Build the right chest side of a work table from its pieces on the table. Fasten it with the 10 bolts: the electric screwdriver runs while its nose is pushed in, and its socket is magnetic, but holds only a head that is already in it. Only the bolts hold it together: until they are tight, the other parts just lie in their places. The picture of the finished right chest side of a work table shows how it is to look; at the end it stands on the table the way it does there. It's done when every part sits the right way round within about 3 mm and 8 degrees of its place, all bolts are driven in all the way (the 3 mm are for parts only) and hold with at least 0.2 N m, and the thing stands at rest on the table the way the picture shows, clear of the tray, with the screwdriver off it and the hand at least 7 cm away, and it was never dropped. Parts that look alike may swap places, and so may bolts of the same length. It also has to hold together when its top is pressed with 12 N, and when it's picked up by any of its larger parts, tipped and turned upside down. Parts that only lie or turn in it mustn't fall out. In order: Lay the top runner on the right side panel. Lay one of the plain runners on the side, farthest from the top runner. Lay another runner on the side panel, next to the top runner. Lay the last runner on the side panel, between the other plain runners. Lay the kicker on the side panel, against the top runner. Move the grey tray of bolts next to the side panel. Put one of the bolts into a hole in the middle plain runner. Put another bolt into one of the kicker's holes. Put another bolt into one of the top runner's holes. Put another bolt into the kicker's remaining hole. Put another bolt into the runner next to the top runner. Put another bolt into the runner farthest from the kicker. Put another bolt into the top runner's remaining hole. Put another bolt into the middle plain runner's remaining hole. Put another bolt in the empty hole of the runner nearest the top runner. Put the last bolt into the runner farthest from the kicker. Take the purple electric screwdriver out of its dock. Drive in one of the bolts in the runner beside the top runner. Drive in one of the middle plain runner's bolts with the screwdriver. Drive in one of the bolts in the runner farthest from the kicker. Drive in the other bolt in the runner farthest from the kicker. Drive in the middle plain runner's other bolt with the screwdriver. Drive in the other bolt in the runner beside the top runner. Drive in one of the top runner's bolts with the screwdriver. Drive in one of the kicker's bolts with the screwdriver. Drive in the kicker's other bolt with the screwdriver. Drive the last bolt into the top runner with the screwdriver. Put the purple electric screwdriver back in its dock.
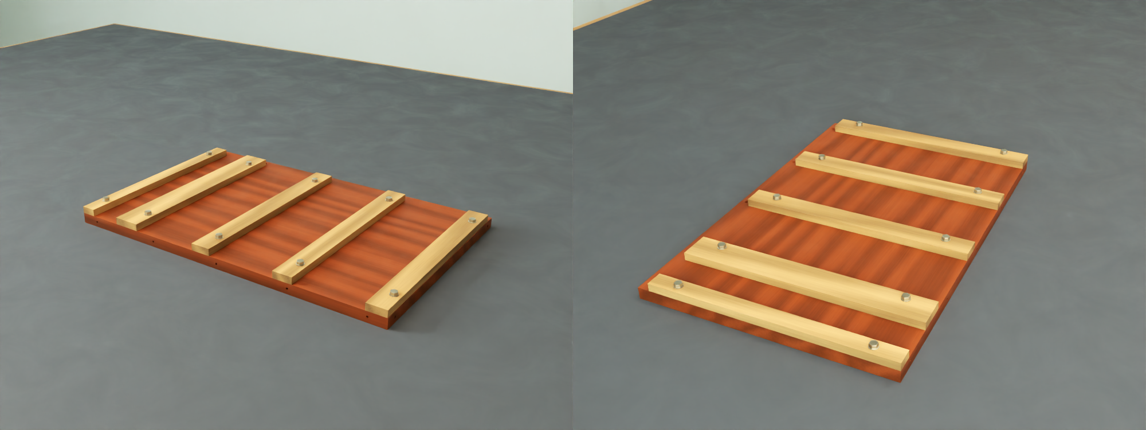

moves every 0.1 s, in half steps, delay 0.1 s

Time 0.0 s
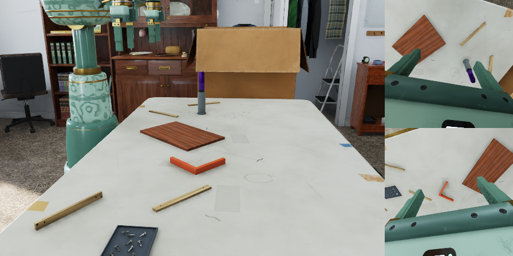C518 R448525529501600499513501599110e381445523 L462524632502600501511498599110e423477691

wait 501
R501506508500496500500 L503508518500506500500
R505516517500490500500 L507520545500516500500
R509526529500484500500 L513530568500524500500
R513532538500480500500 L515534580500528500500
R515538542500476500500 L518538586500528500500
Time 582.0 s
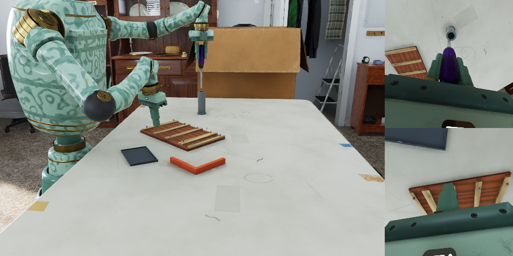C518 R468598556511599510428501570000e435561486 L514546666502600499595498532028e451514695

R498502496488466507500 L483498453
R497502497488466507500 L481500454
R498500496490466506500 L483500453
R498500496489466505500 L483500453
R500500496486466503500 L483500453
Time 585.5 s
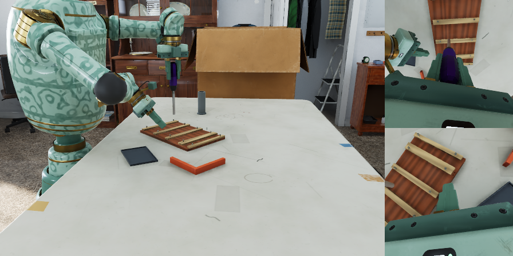C518 R477598554567574497495501400000e444548484 L484556579501600500590499544028e477514650

R505500507502466488500 L488516460499498498500
R507502506502466488500 L489524468
R513508510504466488500 L493528477
R519520514506468487500 L495528487
R529536518503476492500 L497526497500498500500
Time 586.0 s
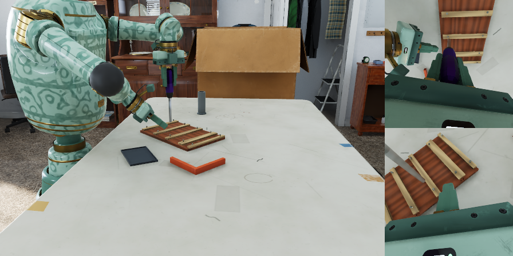C518 R479599556572566521527501404000e445540476 L482562570502600499589498546028e478518640

R536548520502486495500 L498524501
R535548518 L498522501
R526538511 L498516501
R515520505501500502500 L498508501
R504506500
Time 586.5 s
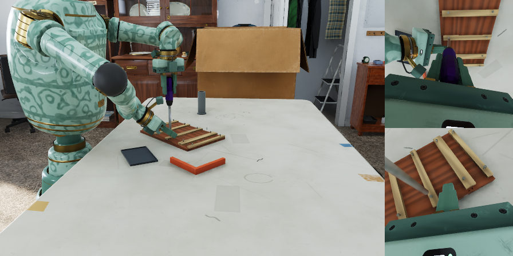C518 R487610560572562531538501408000e446541480 L481569569502600500588498547028e477523640

R500500500
hold
hold
R498504501
R498512501
R500516500
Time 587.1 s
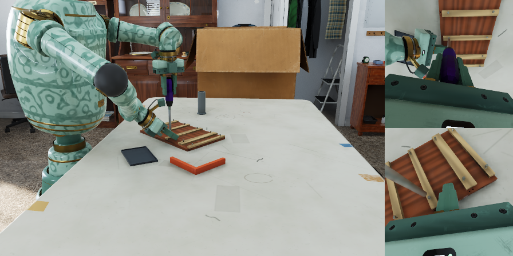C518 R488611561572562531538501408000e446541481 L481569569502600500588498547028e477523640

R498516501
R498518501
hold
R497516497 L502498499
hold
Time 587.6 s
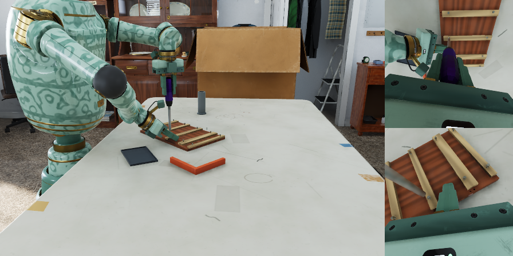C518 R488612561573560531539501408000e446543481 L481569569502600499588498547028e477523640

R497514497
hold
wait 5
Re471534486
hold
hold
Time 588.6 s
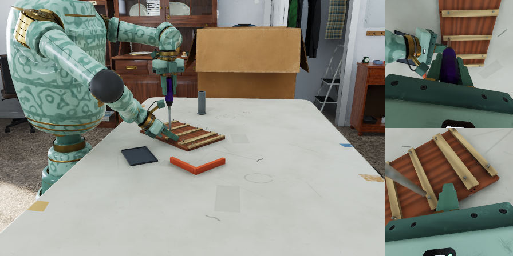C518 R488612561573561531538501408000e443546480 L481569569502600499588498547028e477523640

hold
hold
hold
hold
hold
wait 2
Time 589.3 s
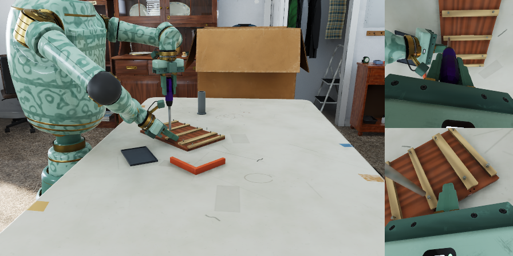C518 R488612561573561531539501408000e442547479 L481569569502600499588498547028e477523640

hold
hold
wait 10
L501506502
L501514502
L501518502
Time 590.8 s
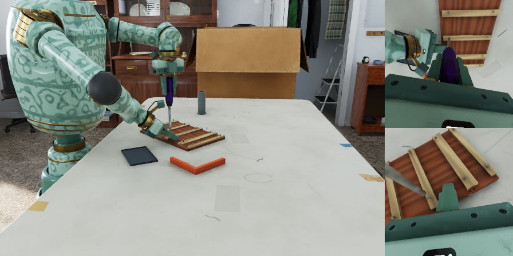C518 R488612561573561531539501408000e442547479 L481570569502600499588498547028e477524640

L501516502
L501512502
hold
L500502500
L500502500
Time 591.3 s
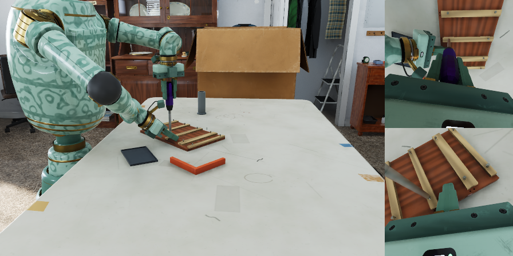C518 R488612561573561531539501408000e442547479 L481573570502600500588498547028e477526641

L500502500
hold
L500502500
hold
hold
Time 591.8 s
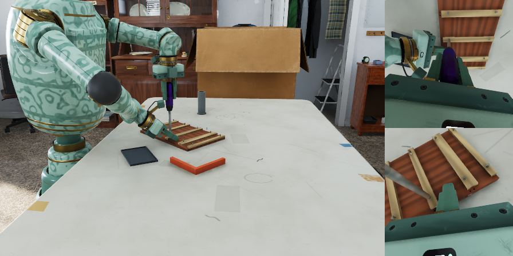C518 R488612561573561531539501408000e442547479 L481574569502600499588499547028e476527641

hold
hold
hold
hold
hold
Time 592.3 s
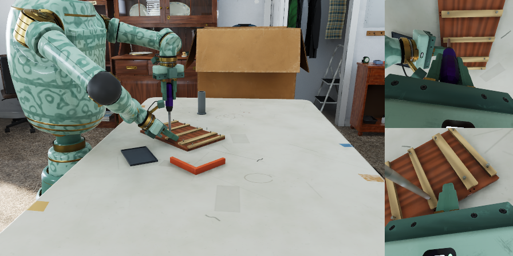C518 R488612561573561531539501408000e442547479 L481574570502600499588499547028e476527641

hold
hold
Le515414500
hold
R498516496
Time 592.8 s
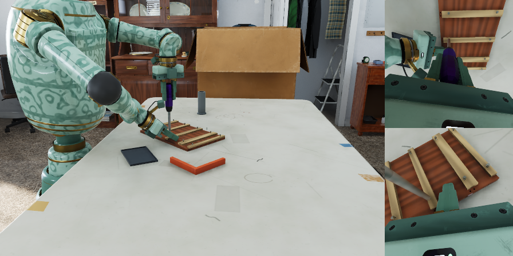C518 R488612561573561531539501408000e442547479 L481575569502600499588498547027e478520641

L503500501
L503502501
hold
L502502499
hold
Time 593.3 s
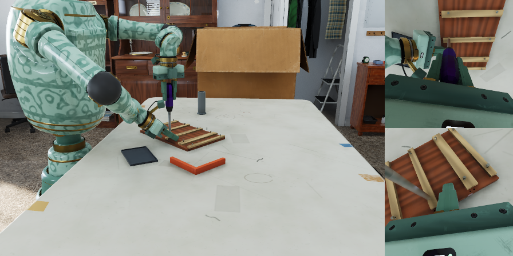C518 R488612561573561532539501408000e442547479 L481575570502600499588499547028e478517641

hold
hold
hold
hold
hold
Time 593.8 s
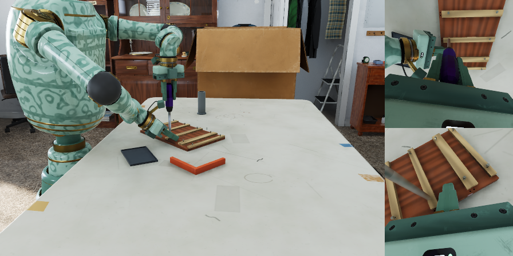C518 R488612561573561531539501408000e442547479 L481575569501600499588499547028e478517641

hold
hold
Le503470497
hold
L500502500
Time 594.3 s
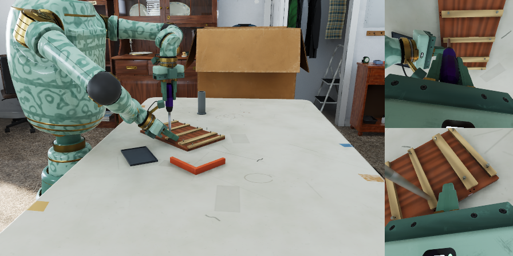C518 R488612561573561531539501408000e442547479 L481575569501600499588499547028e478514641

hold
hold
hold
hold
hold
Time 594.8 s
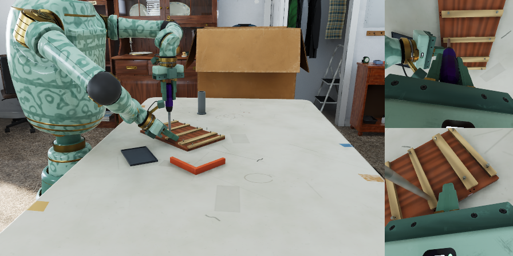C518 R488612561573561531539501408000e442547479 L481575569502600499588499547028e479513641

hold
hold
Le500488496
hold
L499504498
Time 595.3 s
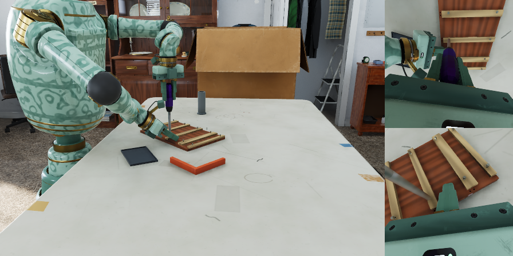C518 R488612561573561531539501408000e442547479 L481575569502600499588499547028e479512640

L499506498
hold
hold
L500506500
hold
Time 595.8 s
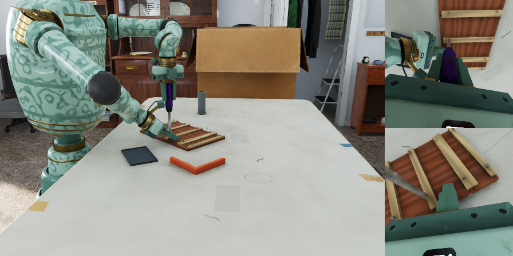C518 R488612561573561531539501408000e442547479 L481575569502600500588498547028e479511640

L502506499
L502506499
hold
L500506500
L498506501
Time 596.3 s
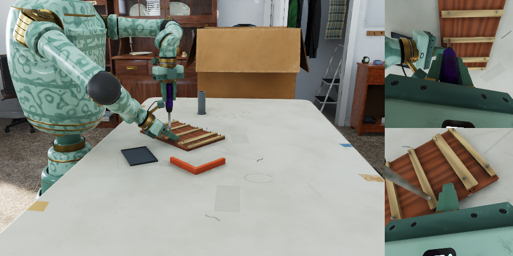C518 R488612561573561531539501408000e442547479 L481575569502600500588498547028e479512640

hold
L499508498
hold
L501506497
L502506499
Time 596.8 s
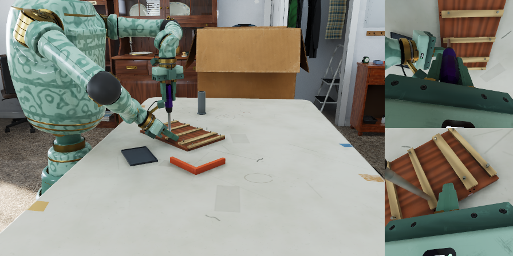C518 R488612561573561531539501408000e442547479 L481576569503600500588498547028e479512640

hold
hold
hold
L500508500
hold
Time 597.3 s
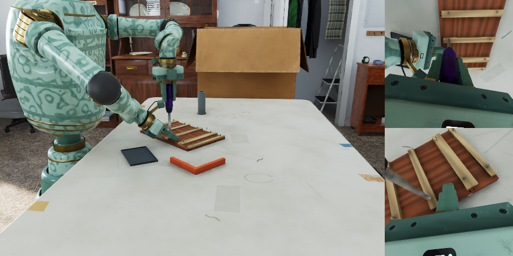C518 R488612561573561531539501408000e442547479 L481576569502600500588498547028e479512640

L500506500
hold
hold
L500508500
hold
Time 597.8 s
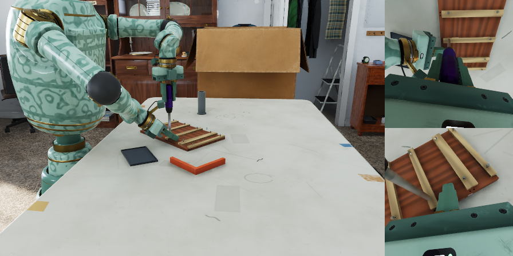C518 R488612561573561531539501408000e442547479 L481576569502600500588498547028e479512640

hold
hold
hold
hold
hold
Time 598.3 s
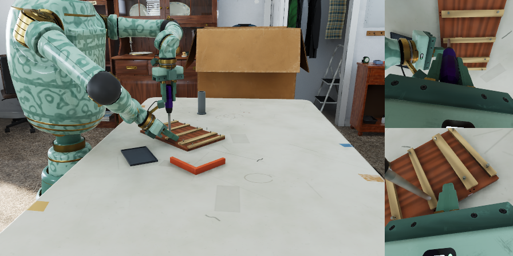C518 R488612561573561531539501408000e442547479 L481576569502600500588498547028e479512640

L500508500
hold
hold
hold
hold
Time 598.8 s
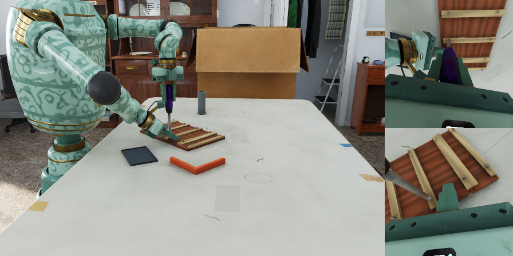C518 R488612561573561531539501408000e442547479 L481576569502600499588498547028e479512640

L502508499
hold
L500506500
hold
hold
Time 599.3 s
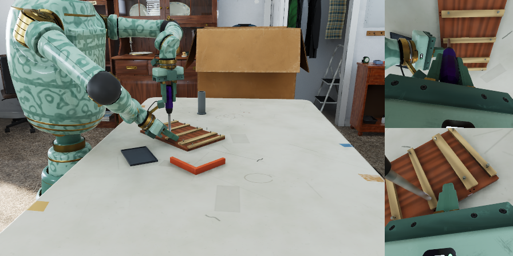C518 R488612561573561531539501408000e442547479 L481576569502600500588498547028e479512640

hold
L500508500
hold
hold
hold
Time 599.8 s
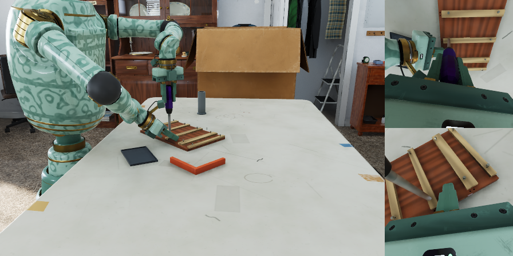C518 R488612561573561531539501408000e442547479 L481577569502600499588498547028e479512640

hold
hold
hold
hold
L500508500
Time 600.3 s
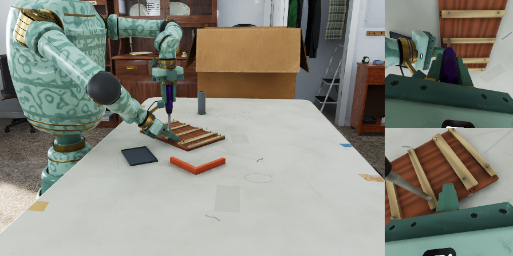C518 R488612561573561531539501408000e442547479 L481577569502600499588498548028e479512640

hold
hold
hold
hold
hold
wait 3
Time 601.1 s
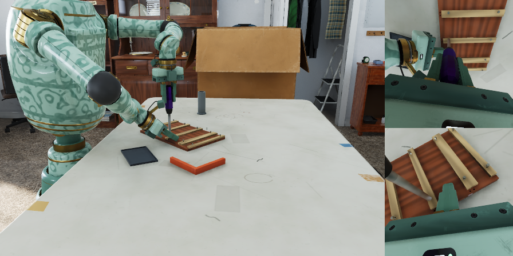C518 R488612561573561531539501408000e442547479 L481577569502600499588498547028e479513640

hold
hold
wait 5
L500498500
L498476501
L489464511
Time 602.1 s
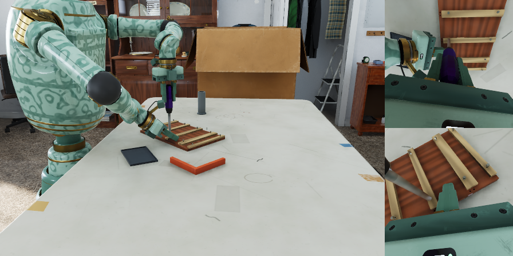C518 R488612561573561531539501408000e442547479 L481576569502600499588498547028e479512640

L472466531
L458480545
R497514499 L455490549501502502500
L460494544
R497516497 L467496535
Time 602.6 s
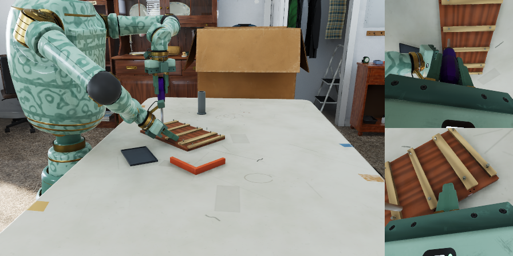C518 R488612561573561531539501408000e442547479 L472570579502600499589498546028e478506649

L477496524
R497516497 L489498511
hold
hold
hold
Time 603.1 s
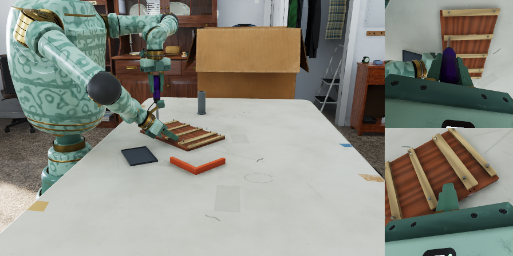C518 R488612561573561531539501408000e442547479 L468569583502600500589499546028e477505653

Le498478496
hold
hold
hold
hold
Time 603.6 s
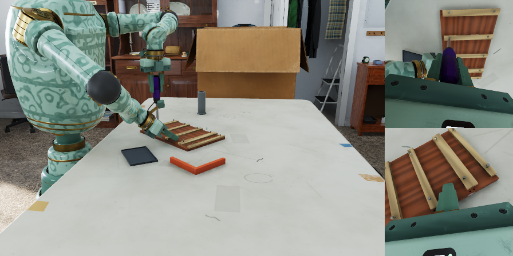C518 R488612561573561531539501408000e442546479 L468570583502600500589499546028e476503653

hold
R497514499
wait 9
L499506503
L499512507
L500514506
L501514502
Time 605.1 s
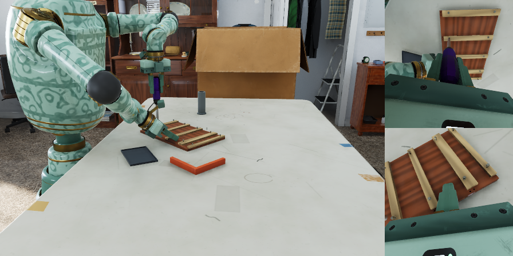C518 R488612561573561531538501408000e442546479 L468571584502600500589499546028e476504654

L500510500
L498506501
L500504500
L500504500
hold
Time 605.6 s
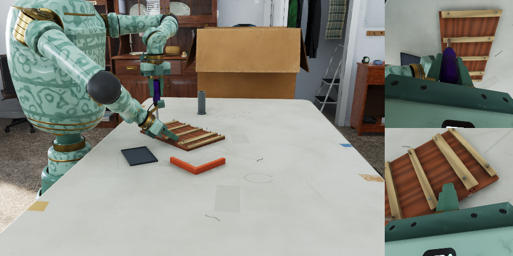C518 R488612561573561531538501408000e442546479 L467574584502600500589499546028e476506654

L500502500
hold
hold
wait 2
Le501470493
hold
